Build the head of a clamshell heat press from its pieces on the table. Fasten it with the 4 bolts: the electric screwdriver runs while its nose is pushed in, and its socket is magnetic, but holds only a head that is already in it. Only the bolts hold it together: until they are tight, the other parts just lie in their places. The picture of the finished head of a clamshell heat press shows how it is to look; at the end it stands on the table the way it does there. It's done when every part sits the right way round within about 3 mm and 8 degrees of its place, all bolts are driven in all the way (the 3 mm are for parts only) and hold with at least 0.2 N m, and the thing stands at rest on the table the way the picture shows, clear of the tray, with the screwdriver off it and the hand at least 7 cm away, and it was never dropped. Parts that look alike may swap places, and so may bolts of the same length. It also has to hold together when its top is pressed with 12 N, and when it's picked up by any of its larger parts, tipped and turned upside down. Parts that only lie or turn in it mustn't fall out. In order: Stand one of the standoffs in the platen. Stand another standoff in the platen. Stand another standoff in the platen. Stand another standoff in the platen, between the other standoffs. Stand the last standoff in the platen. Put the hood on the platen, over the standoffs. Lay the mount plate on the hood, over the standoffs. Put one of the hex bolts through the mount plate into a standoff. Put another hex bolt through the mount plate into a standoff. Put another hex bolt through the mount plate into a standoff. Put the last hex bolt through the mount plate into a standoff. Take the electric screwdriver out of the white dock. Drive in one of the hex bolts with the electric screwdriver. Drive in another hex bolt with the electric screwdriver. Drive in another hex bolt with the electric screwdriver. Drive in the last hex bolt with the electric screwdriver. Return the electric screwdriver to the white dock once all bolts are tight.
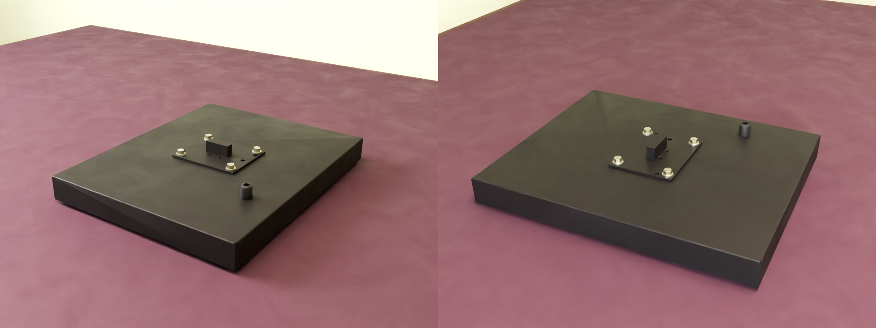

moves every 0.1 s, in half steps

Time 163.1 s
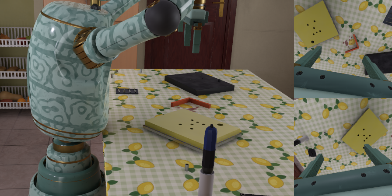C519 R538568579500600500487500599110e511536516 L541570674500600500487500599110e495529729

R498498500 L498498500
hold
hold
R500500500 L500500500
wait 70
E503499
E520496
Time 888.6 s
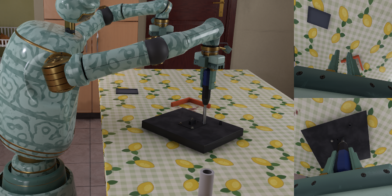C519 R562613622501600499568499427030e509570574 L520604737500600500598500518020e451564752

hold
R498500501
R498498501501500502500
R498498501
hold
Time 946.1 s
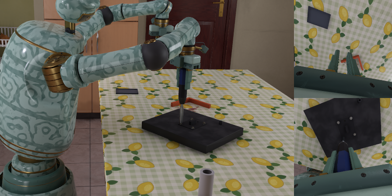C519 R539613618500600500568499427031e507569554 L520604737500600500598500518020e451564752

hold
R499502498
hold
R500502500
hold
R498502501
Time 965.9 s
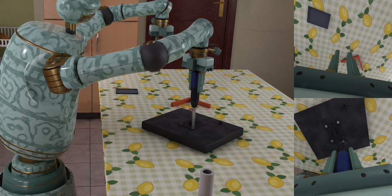C519 R549613608501600500568499427031e507569550 L520604737500600500598500518020e451565752

R500502500
R498502501
hold
R497502499
hold
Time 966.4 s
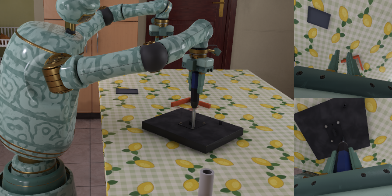C519 R550613608501600500568499427031e507570550 L520604737500600500598500518020e451565752

hold
R498502501
hold
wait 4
R499502498
hold
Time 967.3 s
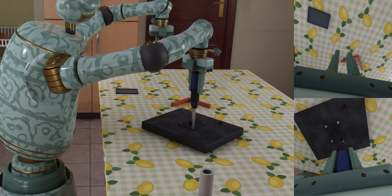C519 R550613608501600500568499427031e507570550 L520604737500600500598500518020e451565752

R497504499
hold
hold
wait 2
R500504500
hold
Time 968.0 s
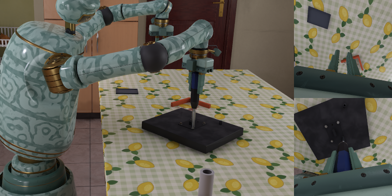C519 R550614608501600500568499427031e507570550 L520604737500600500598500518020e451565752

R498504501
hold
R497500499
R497502499
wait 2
R498504501
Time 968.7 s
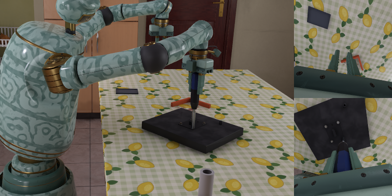C519 R549614608501600500568499427031e507570550 L520604737500600500598500518020e451565752

hold
hold
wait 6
R499504498
hold
hold
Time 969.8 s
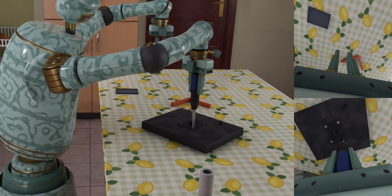C519 R550615608501600500569499427031e507570550 L520604737500600500598500518020e451565752

hold
hold
R497504499
hold
hold
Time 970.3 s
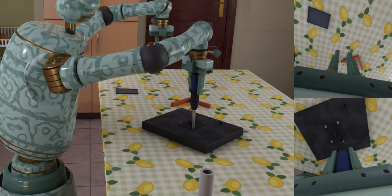C519 R549615608501600500568499427031e507571549 L520604737500600500598500518020e451565752

R500504500
hold
hold
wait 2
R497506499
hold
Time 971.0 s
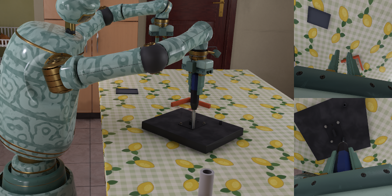C519 R549615608501600500568499427031e507571549 L520604737500600500598500518020e451565752

hold
hold
hold
hold
hold
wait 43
